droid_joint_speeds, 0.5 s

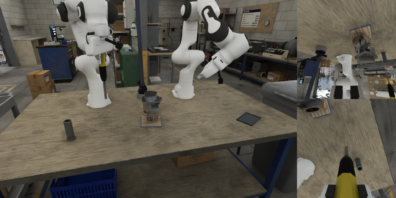R joints 38 -26 -23 130 -10 74 -45, 481 -279 1176, 0 1 -100, 91 -42 0, 30. L joints 15 -4 -15 130 35 84 42, 471 248 1061, -40 -58 -71, 82 -57 0, 11. Camera 1310 -239 1325, -89 20 -40, 22 98 -1

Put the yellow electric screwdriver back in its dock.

[-0.14, -0.05, -0.33, 0.14, -0.18, -0.14, -0.36, 1.00, 0.00, 0.00, 0.00, 0.00, 0.00, 0.00, 0.00, 0.87]
